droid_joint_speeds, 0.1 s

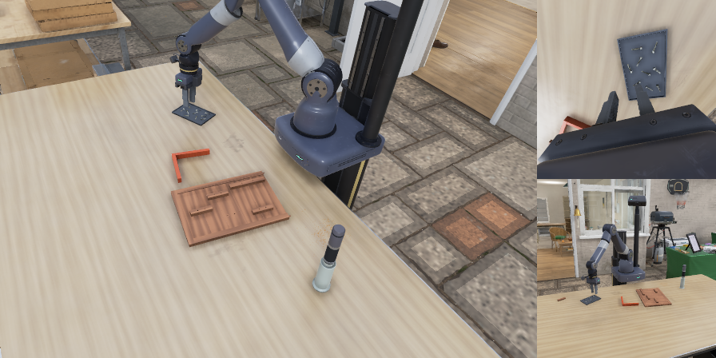R joints 54 49 84 6 47 -1, 360 -382 844, 7 3 -100, -83 -55 -8, 32. Torso joints 500. Base. Camera 844 817 1641, -44 -59 -68, -84 54 8

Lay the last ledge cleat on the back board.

[0.30, 0.16, -0.20, 0.02, -0.37, -0.10, 0.71, 0.000, 0.000, 0.000, 0.00]
